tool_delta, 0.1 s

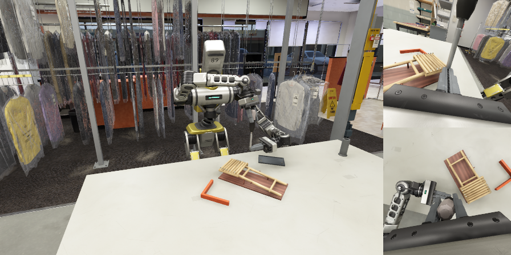R 323 344 1067, 25 92 -30, -78 1 -63, 28. L 329 516 1076, -96 13 -23, -24 0 97, 2. Base. Camera 630, -1 34 94, 100 2 0

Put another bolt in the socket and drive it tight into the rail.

R500500498500500500473 L498500500500500500511 B500500500
